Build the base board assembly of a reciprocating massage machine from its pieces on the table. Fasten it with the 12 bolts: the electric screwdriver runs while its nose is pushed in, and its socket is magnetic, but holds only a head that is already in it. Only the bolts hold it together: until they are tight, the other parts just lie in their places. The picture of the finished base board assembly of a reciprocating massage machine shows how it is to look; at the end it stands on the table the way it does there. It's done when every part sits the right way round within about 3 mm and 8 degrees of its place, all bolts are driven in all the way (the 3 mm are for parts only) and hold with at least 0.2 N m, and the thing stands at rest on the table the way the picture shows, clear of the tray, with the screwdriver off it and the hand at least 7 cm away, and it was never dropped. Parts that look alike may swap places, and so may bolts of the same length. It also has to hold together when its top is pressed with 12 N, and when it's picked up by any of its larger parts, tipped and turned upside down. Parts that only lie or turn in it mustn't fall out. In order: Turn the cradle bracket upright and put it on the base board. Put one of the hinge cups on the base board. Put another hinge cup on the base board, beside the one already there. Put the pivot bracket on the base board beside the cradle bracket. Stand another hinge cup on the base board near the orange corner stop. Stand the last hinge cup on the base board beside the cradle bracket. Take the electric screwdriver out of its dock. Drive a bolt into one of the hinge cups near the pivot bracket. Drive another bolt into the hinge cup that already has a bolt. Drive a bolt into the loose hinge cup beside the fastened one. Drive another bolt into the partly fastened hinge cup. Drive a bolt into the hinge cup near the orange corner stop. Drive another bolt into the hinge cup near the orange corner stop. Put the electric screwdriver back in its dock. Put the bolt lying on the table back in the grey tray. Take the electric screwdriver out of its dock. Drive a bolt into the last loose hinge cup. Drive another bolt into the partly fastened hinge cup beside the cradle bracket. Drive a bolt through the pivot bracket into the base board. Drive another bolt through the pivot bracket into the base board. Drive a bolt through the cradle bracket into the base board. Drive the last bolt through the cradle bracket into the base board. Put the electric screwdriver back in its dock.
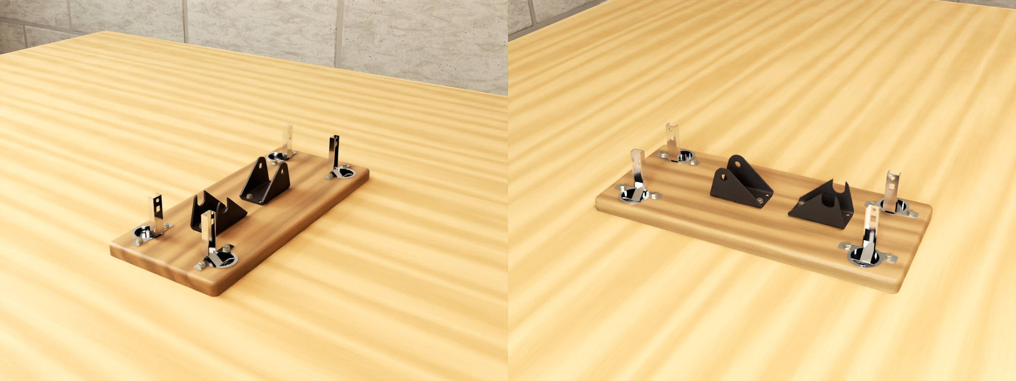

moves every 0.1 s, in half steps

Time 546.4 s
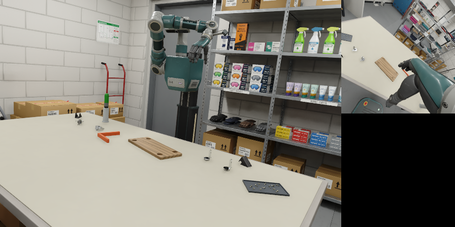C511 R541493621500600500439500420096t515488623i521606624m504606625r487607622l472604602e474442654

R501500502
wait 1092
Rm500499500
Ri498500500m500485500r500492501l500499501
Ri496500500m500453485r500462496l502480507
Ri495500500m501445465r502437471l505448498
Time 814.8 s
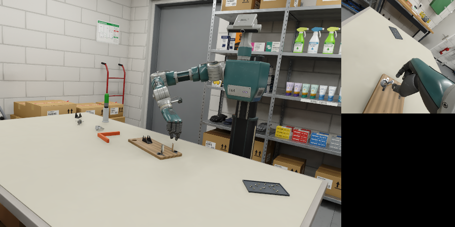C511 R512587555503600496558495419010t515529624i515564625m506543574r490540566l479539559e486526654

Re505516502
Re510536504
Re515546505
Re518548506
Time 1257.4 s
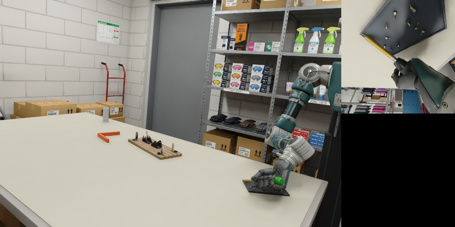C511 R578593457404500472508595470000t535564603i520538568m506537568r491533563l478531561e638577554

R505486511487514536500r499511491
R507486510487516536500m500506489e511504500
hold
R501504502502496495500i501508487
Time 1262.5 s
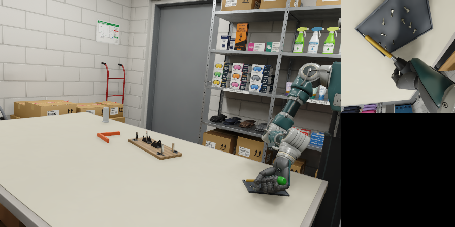C511 R580596453411525462534592482000t535564603i520538568m505537568r491533563l478531560e631573550

hold
Ri501508488m500506489
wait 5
Rr498511491
hold
hold
hold
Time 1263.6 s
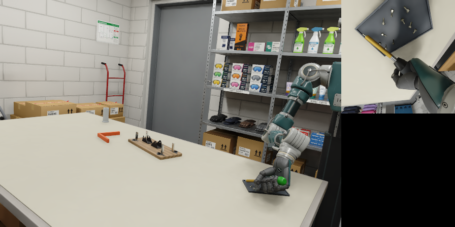C511 R580596453411525462534592482000t535564603i520538568m505537568r490533563l478531560e631573550

Ri500508487
hold
Rr499511491
hold
hold
Ri501508488
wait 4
Ri502508487
hold
hold
hold
Rm501506489
hold
hold
Rm500506489
Ri501508488l500511489
hold
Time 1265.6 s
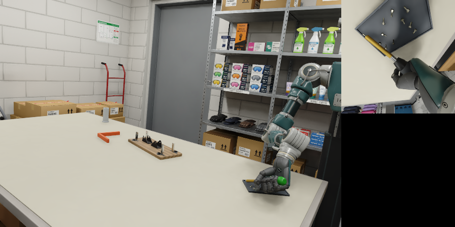C511 R580596453411525462534592482000t535564603i520538568m506537568r491533563l478531560e631573550

hold
hold
hold
hold
Rm499506489
Rl499510488
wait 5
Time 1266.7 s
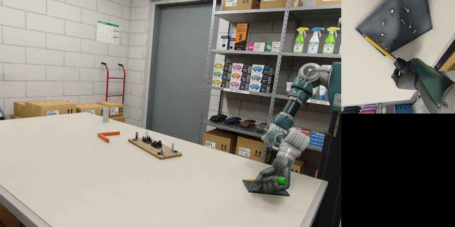C511 R580596453411525462534592482000t535564603i520538568m505537568r491533563l478531561e631573550

Rm500506489
hold
hold
hold
Ri500508488
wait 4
Ri501508487
Rr499511491
hold
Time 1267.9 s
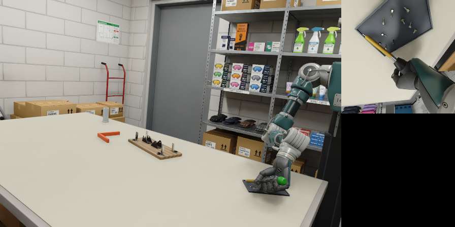C511 R580596453411525462534592482000t535564603i520538568m505537568r491533563l478531560e631573550

hold
hold
Ri502508488
hold
hold
hold
Rm501506489
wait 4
Rm500506490
hold
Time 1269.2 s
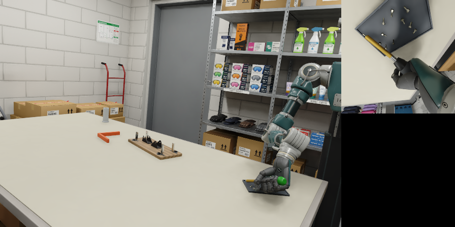C511 R580596453411525462534592482000t535564603i520538568m506537568r491533563l478531560e631573550

Ri501508488
Rm499506489
hold
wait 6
Ri500508487
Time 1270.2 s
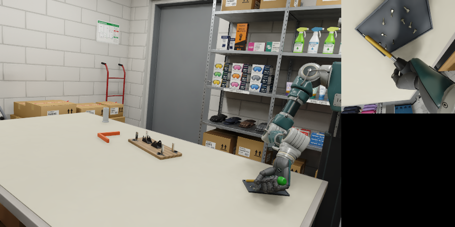C511 R580596453411525462534592482000t535564603i520538568m505537568r491533563l478531560e631573550

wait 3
Rm500506490
hold
Ri501508487
hold
Rr498511491
hold
Ri502508488
hold
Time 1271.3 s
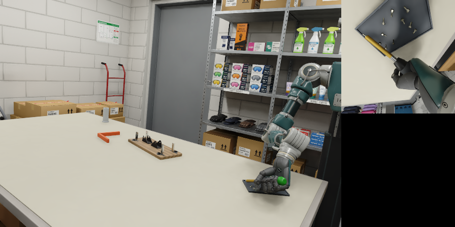C511 R580596453411525462534592482000t535564603i520538568m505537568r490533563l478531560e631573550

hold
Rr499511491
Rm501506489
hold
hold
hold
hold
Rm500506489
hold
Ri501508487
hold
Rm499506489
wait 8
Ri500508488
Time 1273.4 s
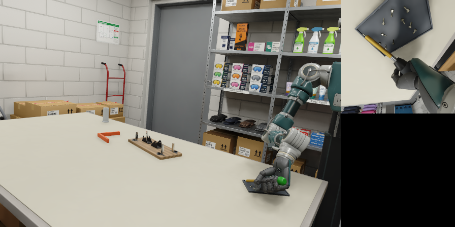C511 R580596453411525462534592482000t535564603i520538568m505537568r491533563l478531560e631573550

hold
hold
Rm500506489
hold
hold
Ri501508487
hold
hold
Ri502508488
Rm501506489
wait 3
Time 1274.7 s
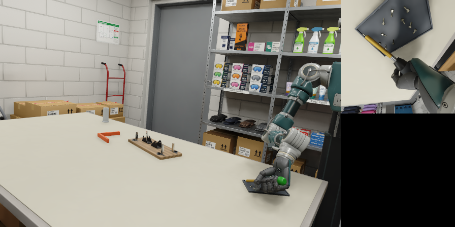C511 R580596453411525462534592482000t535564603i520538568m506537568r491533563l478531560e631573550

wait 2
Rm500506489
hold
R503494501500500500500
R503486501496502502500
R499474507492504506500i501508488m499506489
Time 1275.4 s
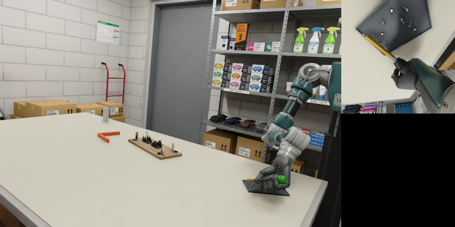C511 R580594453410523462533592479000t535564603i520538568m506537568r491533563l478531560e631573550

R490460517485506511500
R478456529479508513500
R464458537478510516500
R452462546478510516500
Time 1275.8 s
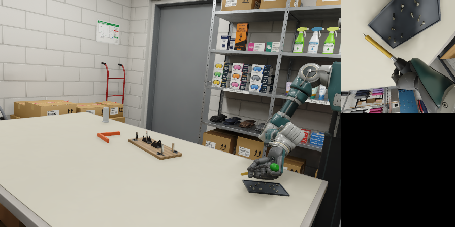C511 R573584460406508466521591464000t535564603i520538568m505537568r491533563l478531560e631574558

R447462549477512516500
R444462552477512516500e502504547
R445464554476512515500
R445464554476514515500
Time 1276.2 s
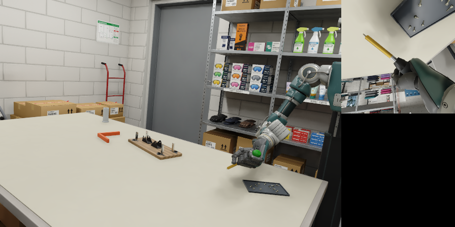C511 R560576472404491475507584446000t535564603i520538568m505537568r491533563l478531560e630575568

R445466556476516515500
R445468556476516515500r499511491
R447468559478516514500
R448470561477516512500i500508487m500506490
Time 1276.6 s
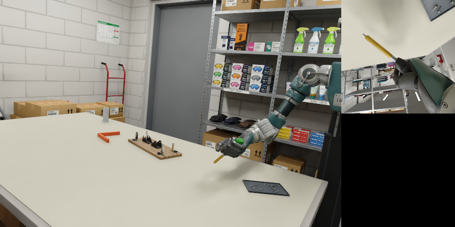C511 R548569485403478489491573432000t535564603i520538568m505537568r491533563l478531560e632575575

R448472561477516512500
R448474561477518512500
R448474561477518512500e525512492
R449474563476518510500
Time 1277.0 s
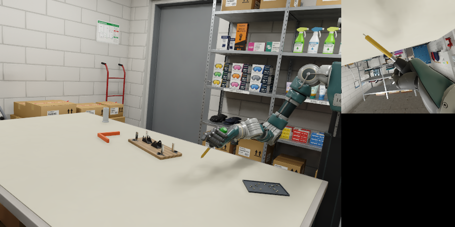C511 R535563499405469506476558422000t535564603i520538568m505537568r491533563l478531560e636577577

R450474562478520509500
R450474562478520509500i501508488m501506489
R449476563477520508500
R449478563476520506500
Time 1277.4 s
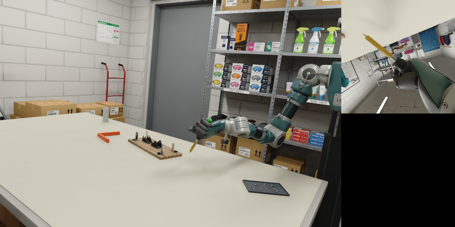C511 R524558514410466526461542418000t535564603i520538568m506537568r491533563l478531560e639579572

R448480566476522506500
R446480568476522506500
R445480569475524506500i502508488
R443482570475524506500m500506490e476486449
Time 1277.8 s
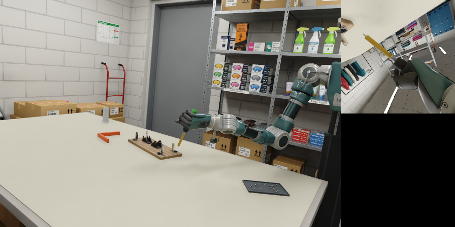C511 R511554530418468547445524420000t535564603i520538568m506537568r491533563l478531560e638578561

R445484569474524505500e464478461
R446488568475524502500
R456498560478522500500
R469512546483518501500
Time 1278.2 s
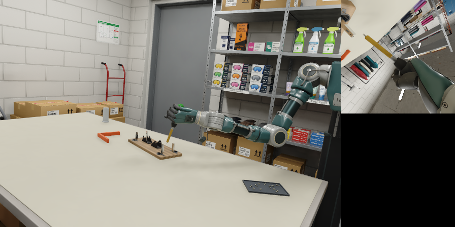C511 R501553543426475563433511426000t535564603i520538568m506537568r491533563l478531560e631574553

R487526530487514501500m499506490
R497536519489510500500
R503540512491508499500i501508488
R503538507494506501500
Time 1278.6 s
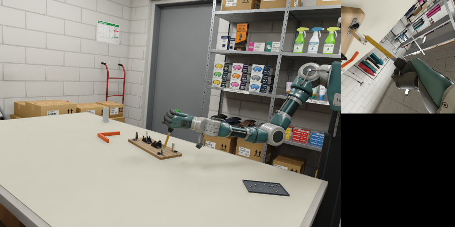C511 R499563548433481571427505432000t535564603i520538568m505537568r491533563l478531560e629572553

R503528503496504500500
R504514505
R505502502497500499500
R503498501
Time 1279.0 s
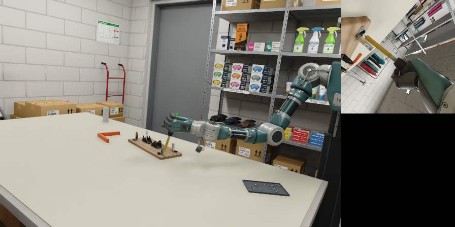C511 R499566549433482572426503433000t535564603i520538568m505537568r491533563l478531560e628573555

hold
Rm500506490r498511491
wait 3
Ri500508488
hold
hold
Rr499511491
hold
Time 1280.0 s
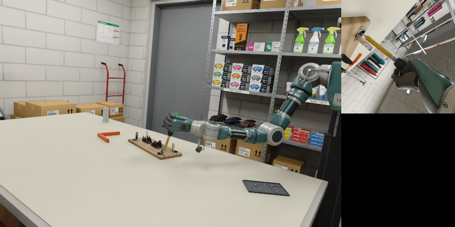C511 R499566549433482572426503433000t535564603i520538568m505537568r490533563l478531560e628572555

Rm501506490
Ri501508488
hold
hold
Ri502508488
hold
Rm500506490
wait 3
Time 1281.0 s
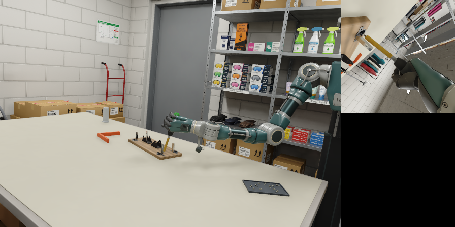C511 R499566549433482572426503433000t535564603i520538568m506537568r491533563l478531560e628572555

hold
Rm499506490
Ri501508488
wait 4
Rm500506490
hold
hold
hold
Rr499511492
hold
hold
Ri500508488
hold
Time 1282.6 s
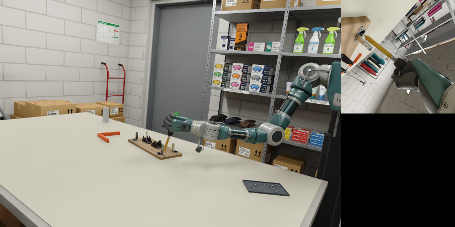C511 R499566549433482572426503433000t535564603i520538568m505537568r491533563l478531560e628572555

hold
hold
Rm501506490
hold
Ri501508487
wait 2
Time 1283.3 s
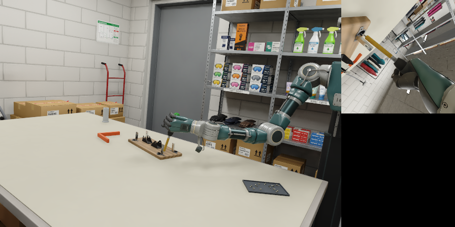C511 R499566549433482572426503433000t535564603i520538568m506537568r491533563l478531560e628572555

Rm500506490
Ri502508488
hold
hold
Rr498511491
hold
hold
Rm499506490r499511491
Ri501508488
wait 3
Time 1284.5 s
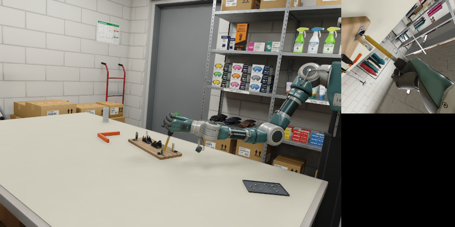C511 R499566549433482572426503433000t535564603i520538568m505537568r491533563l478531560e628572555

hold
Rm500506490
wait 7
Ri500508488
hold
hold
hold
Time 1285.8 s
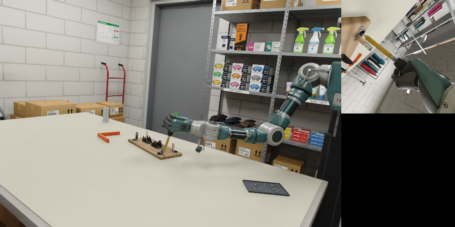C511 R499566549433482572426503433000t535564603i520538568m505537568r491533563l478531560e628572555

Rm501506490
Ri501508488
hold
hold
Rm500506490
hold
hold
Ri502508488
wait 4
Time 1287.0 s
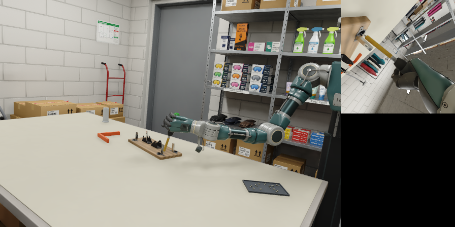C511 R499566549433482572426503433000t535564603i520538568m506537568r491533563l478531560e628572555

hold
Rm499506490
hold
Ri501508488
hold
Rm500506490
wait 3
